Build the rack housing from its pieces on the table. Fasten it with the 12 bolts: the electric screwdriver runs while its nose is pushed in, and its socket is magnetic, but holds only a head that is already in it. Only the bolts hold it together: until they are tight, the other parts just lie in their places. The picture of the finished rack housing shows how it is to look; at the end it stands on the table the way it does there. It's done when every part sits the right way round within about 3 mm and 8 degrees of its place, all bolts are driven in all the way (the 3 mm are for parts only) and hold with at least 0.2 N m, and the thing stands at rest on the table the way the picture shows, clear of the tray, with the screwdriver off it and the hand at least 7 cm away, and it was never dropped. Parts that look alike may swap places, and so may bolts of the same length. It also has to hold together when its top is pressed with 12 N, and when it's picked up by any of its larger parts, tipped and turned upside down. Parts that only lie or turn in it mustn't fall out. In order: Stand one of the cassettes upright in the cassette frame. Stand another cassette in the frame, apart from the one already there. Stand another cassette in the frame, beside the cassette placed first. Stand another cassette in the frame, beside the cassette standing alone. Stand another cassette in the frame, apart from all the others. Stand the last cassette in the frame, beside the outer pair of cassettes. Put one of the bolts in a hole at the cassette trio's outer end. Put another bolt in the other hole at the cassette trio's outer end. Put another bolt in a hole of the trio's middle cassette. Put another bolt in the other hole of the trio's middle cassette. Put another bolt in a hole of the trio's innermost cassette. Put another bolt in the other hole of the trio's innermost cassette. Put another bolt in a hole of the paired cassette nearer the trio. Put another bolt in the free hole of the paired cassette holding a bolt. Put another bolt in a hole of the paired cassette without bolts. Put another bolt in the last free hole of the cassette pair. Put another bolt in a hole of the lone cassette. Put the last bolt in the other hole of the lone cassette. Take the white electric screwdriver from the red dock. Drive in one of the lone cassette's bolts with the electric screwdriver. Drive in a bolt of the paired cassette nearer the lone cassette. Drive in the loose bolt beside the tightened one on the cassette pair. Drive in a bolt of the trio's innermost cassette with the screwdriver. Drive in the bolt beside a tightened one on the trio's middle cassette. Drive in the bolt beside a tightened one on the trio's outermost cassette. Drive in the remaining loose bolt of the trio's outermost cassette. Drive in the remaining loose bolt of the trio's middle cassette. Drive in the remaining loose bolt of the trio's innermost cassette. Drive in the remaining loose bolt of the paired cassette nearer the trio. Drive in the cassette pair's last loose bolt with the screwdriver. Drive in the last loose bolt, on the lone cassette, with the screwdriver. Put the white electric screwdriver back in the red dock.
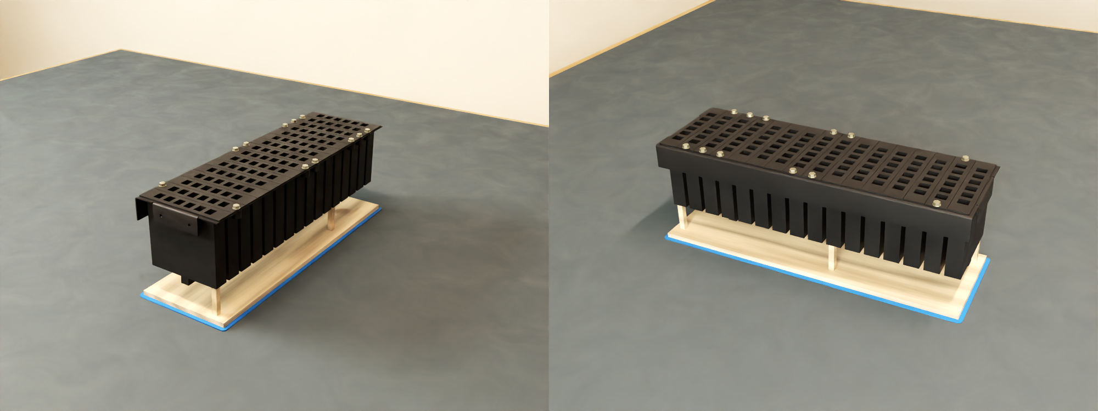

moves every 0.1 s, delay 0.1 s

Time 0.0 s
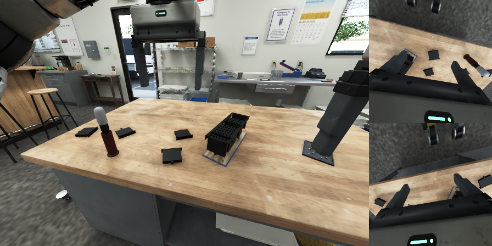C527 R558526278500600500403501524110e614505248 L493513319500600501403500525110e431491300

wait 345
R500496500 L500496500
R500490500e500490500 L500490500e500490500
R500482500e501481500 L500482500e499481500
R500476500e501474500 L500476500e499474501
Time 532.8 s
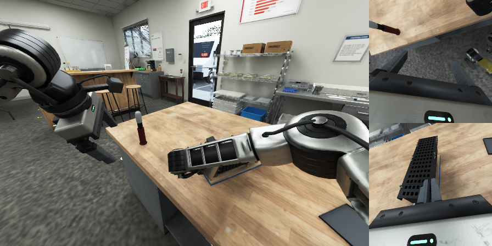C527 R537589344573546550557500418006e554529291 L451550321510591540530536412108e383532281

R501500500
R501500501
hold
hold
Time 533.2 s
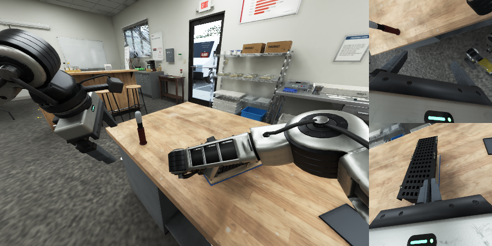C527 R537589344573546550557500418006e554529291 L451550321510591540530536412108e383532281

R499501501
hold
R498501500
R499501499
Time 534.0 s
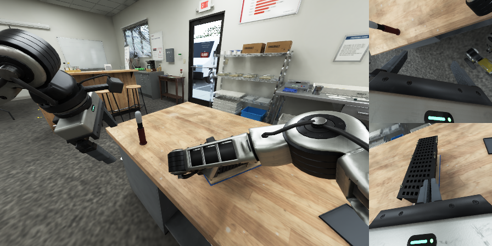C527 R537589344573546550557500418006e554530291 L451550321510591540530536412108e383532281

R502501500
R501501501
R500501501
hold
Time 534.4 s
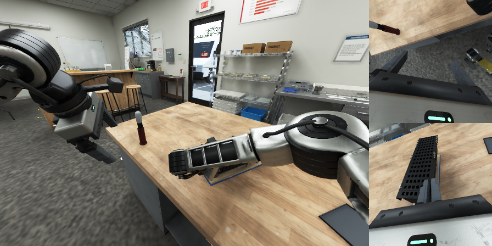C527 R537589344573546550557500418006e554530291 L451550321510591540530536412108e383532281

hold
hold
hold
hold
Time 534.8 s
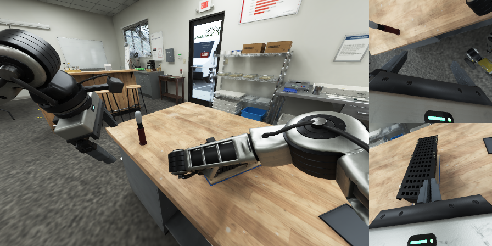C527 R537590344573546550557500418006e554530291 L451550321510591540530536412108e383532281

hold
hold
hold
hold
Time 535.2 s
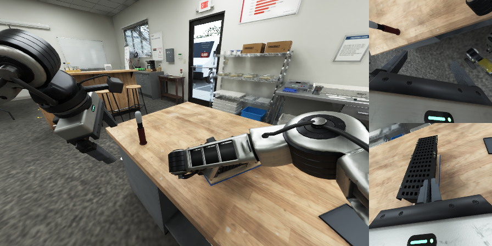C527 R537590344573546550557500418006e554530291 L451550321510591540530536412108e383532281

hold
hold
hold
hold
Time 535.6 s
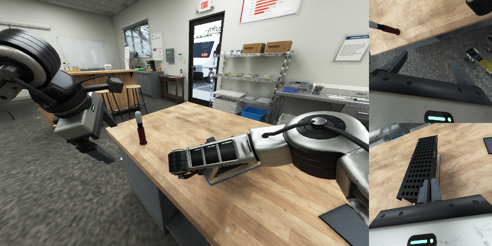C527 R537590344573546550557500418006e554530291 L451550321510591540530536412108e383532281

hold
hold
hold
hold
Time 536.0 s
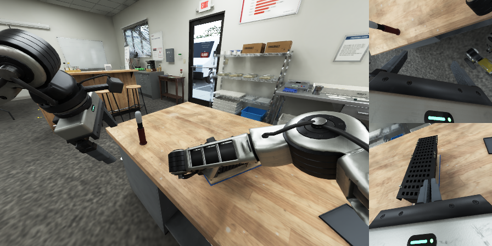C527 R537590344573546550557500418006e554530291 L451550321510591540530536412108e383532281

hold
hold
hold
hold
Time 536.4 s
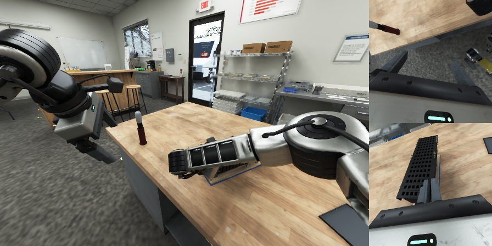C527 R537590344573546550557500418006e554530291 L451550321510591540530536412108e383532281

hold
hold
hold
hold
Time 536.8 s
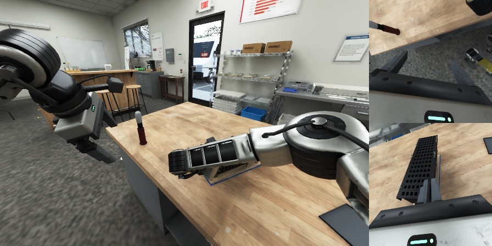C527 R537590344573546550557500418006e554530291 L451550321510591540530536412108e383532281

hold
hold
hold
hold
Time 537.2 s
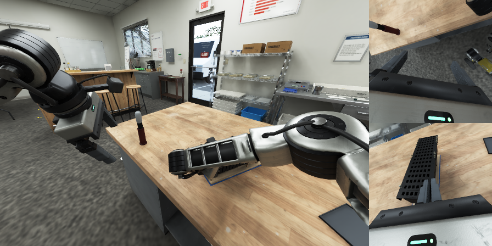C527 R537590344573546550557500418006e554530291 L451550321510591540530536412108e383532281

hold
hold
hold
hold
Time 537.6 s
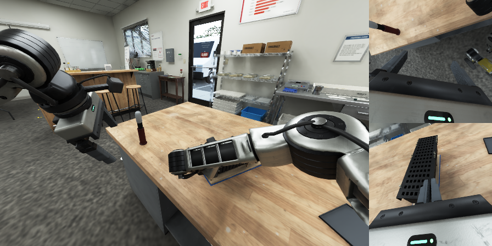C527 R537590344573546550557500418006e554530291 L451550321510591540530536412108e383532281

hold
hold
hold
hold
